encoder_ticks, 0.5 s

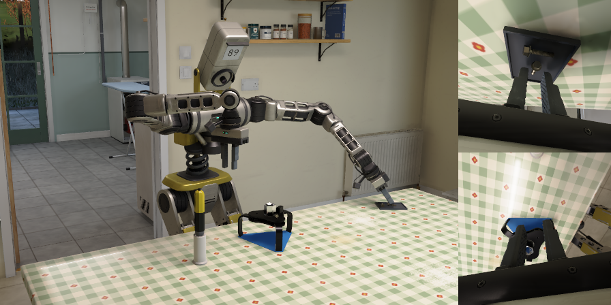R joints 116 51 -102 100 -72 96 -59, 438 -240 296, 0 0 -100, -95 -31 0, 24. L joints 83 67 -118 75 -126 42 82, 505 568 31, 40 42 -82, -72 69 0, 20. Torso joints 392. Base. Camera 1661 -1254 703, -75 62 -23, 64 77 0
3372,2627,884,3187,1224,3135,1371,24,2994,2807,703,2898,612,2523,2985,20,392,0,0,2048

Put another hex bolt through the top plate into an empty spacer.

3372,2626,884,3186,1224,3135,1371,24,2976,2797,703,2883,606,2509,2997,20,392,0,0,2048
